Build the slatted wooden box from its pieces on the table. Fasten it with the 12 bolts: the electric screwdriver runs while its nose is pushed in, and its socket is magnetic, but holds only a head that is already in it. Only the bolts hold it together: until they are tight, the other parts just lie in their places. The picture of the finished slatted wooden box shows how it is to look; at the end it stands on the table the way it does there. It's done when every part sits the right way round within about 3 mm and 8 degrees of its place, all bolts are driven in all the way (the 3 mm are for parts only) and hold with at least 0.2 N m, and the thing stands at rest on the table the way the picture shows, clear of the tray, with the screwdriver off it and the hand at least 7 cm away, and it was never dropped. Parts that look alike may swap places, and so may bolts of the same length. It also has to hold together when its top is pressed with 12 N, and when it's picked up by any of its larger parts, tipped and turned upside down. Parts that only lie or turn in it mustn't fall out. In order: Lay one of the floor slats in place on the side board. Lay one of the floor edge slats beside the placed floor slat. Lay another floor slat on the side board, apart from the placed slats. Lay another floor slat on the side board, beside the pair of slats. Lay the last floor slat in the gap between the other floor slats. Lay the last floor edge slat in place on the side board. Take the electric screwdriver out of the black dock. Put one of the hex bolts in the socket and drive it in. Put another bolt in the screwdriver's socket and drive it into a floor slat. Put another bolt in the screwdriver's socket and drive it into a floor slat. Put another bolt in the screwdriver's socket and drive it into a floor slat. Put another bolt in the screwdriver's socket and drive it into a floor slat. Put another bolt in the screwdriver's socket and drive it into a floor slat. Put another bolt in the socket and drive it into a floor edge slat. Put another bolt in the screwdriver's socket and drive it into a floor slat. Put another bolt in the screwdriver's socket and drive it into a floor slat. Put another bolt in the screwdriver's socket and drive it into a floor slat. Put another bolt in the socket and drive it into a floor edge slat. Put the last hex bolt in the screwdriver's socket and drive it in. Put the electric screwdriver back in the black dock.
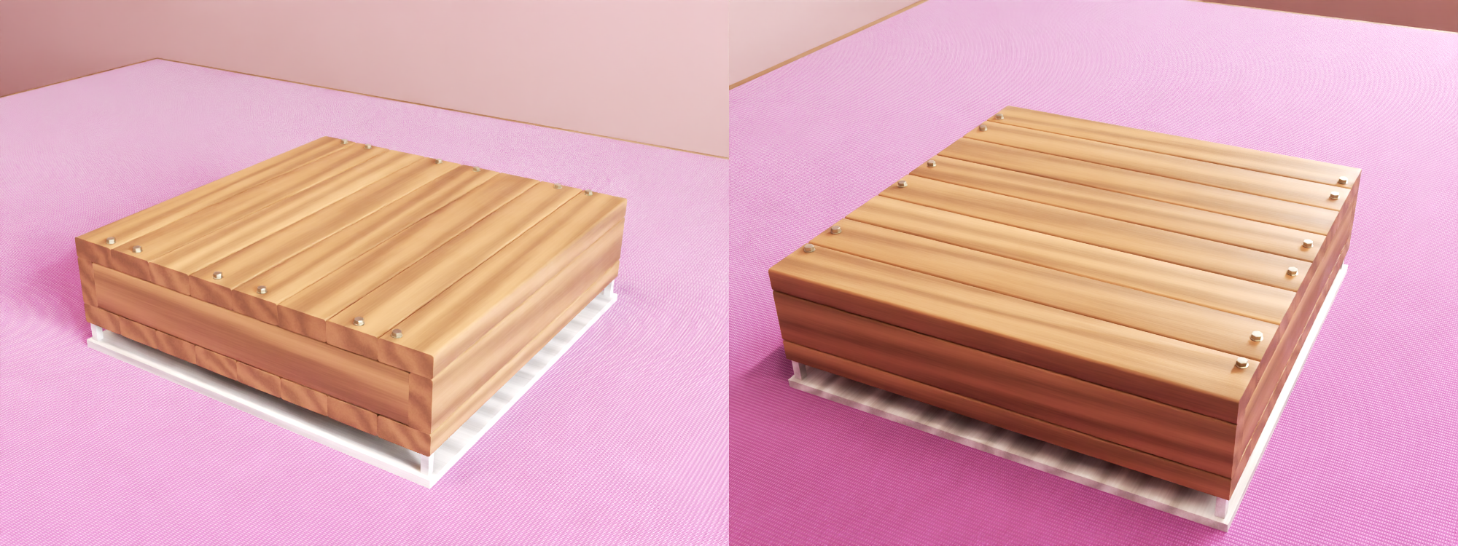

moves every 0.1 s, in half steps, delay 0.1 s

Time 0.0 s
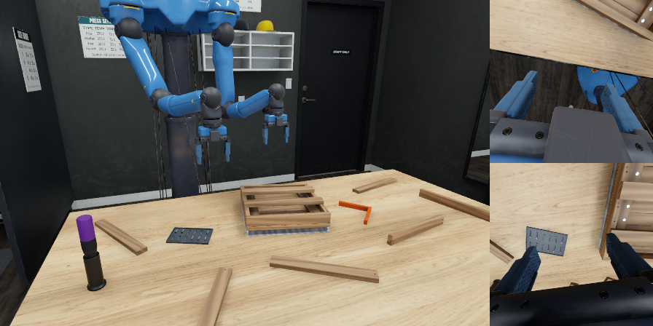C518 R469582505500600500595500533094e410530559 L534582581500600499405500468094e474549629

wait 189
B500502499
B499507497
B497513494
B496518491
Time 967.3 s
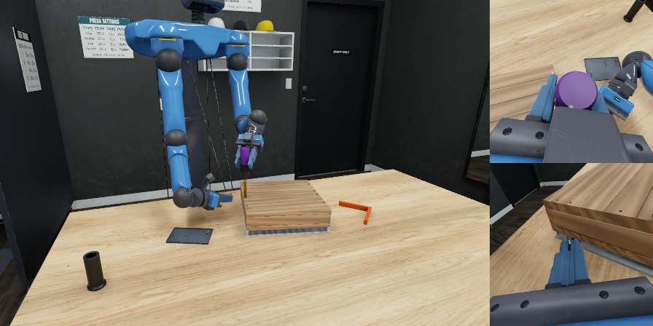C518 R483628527570527566568499427002e423574555 L496585502475563427405500533041e496567620

hold
R502500501
hold
hold
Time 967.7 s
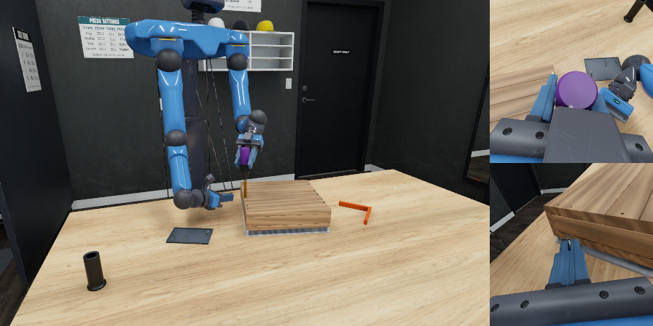C518 R484628527571526566568500427002e423574555 L496585502475563427405500533041e496567621

hold
hold
hold
hold
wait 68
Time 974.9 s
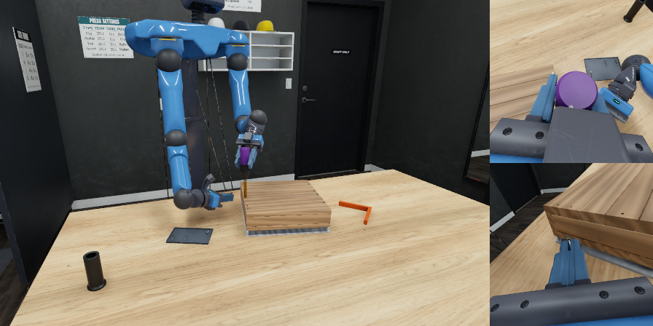C518 R484628527571526566568500427002e423574555 L496585502475563427405500533041e496567621

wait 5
L500506500
L499502502
L499494502
L500488503
L495472509502504501500
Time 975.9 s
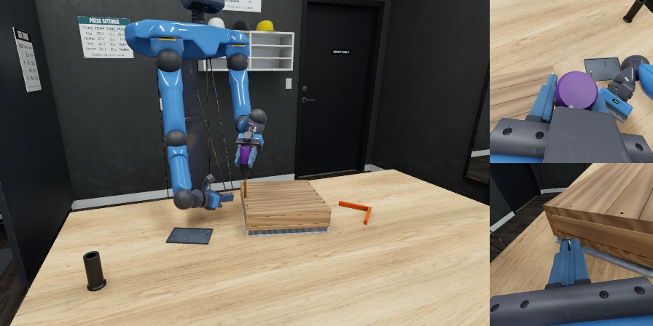C518 R484628527571526566568501427002e423574555 L496584502475563427405500533041e496567621

L489456517500506500500
L478454531500512500500
L464462545499518502500
L456480555499524502500
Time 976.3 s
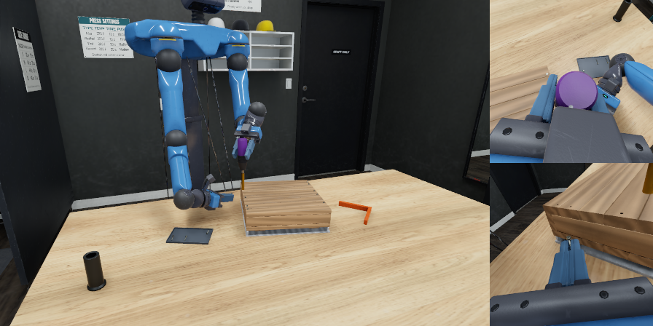C518 R484628527571526566568501427002e423574555 L492576508468563429409500541041e496568622

L450502562499526502500
L456524557499524502500
L466540549502520501500
L478540534502514501500
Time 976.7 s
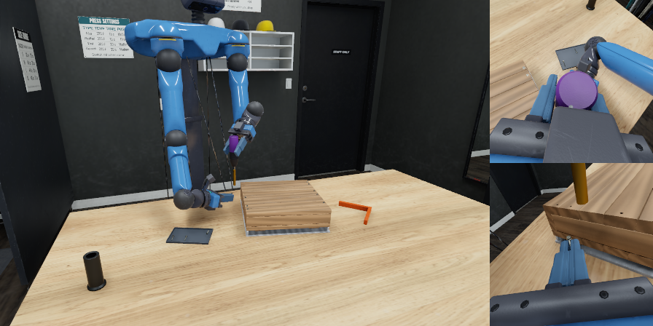C518 R484628527571526566568501427002e423574555 L482580520456563436417499556041e494573631

L487534520500508500500
L492522509
L496512505
hold
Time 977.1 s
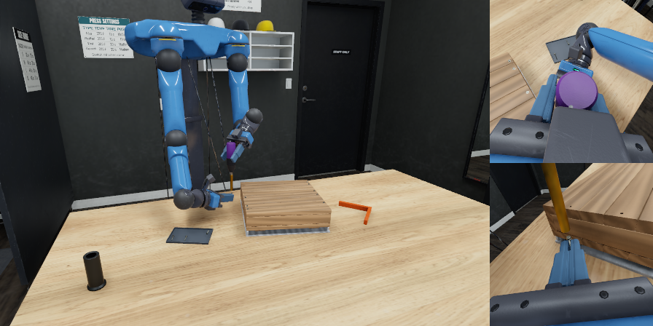C518 R484628527571526566568501427002e423574555 L480586523454563437419499559041e493574634

hold
L502498501
hold
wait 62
L500502503
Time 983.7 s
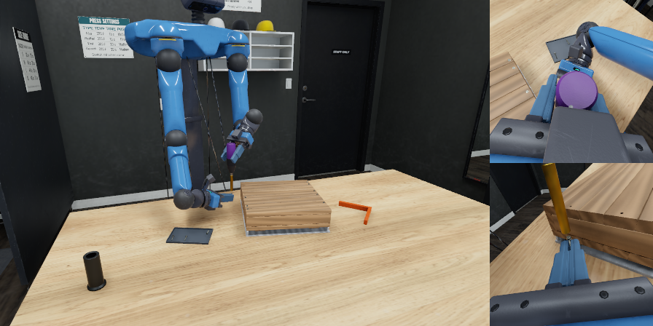C518 R484628527571526566568501427002e423574555 L481586523454563437419499559041e493574634

L502504501
L502506501
L502506501
L502506501
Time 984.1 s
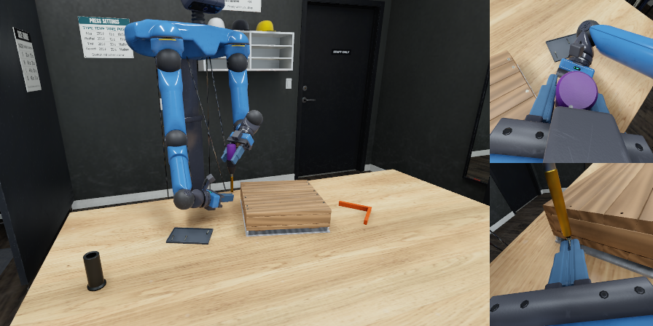C518 R484628527571526566568501427002e423574555 L481588523454563437419499559041e493574634

hold
L499502502
L500502500500496500500
L501502498500486500500
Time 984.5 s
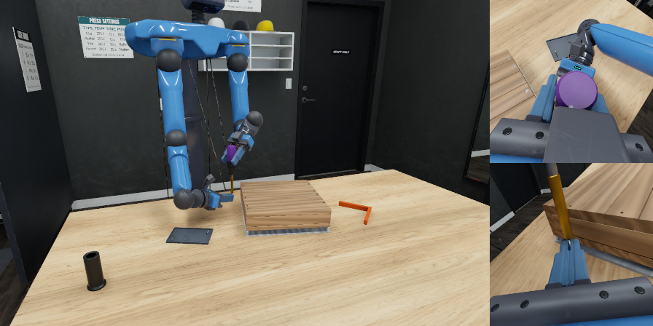C518 R484628527571526566568501427002e423574555 L481588522456563436417499556041e493575635

L503500500500478500500
L503500500500476500500
L503500500500478500500
hold
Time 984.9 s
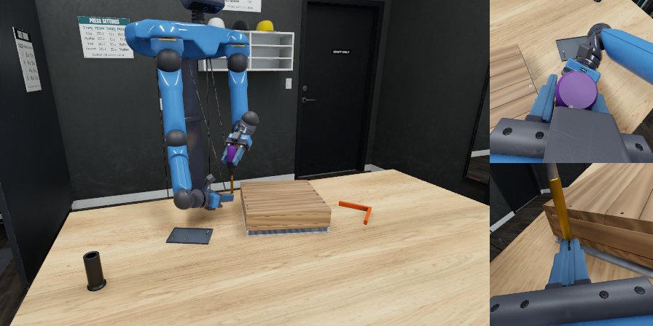C518 R484628527571526566568500427002e423574555 L482589522467563430409499542041e491576638

L500496500500496500500
hold
hold
hold
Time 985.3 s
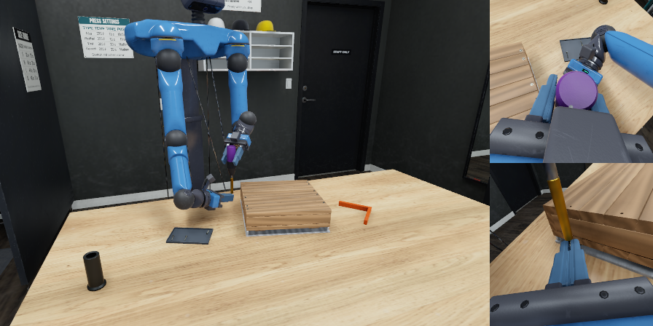C518 R484628527571526566568500427002e423574555 L482589522467563429409499542041e491576639

hold
L500498503
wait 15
R500500500500500500515
R500500500500500500510
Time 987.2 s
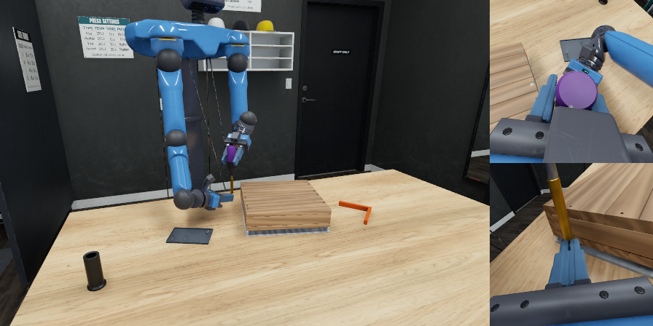C518 R484628527571526566568501427002e423574555 L482589522467562429409499542041e491576639

hold
hold
hold
hold
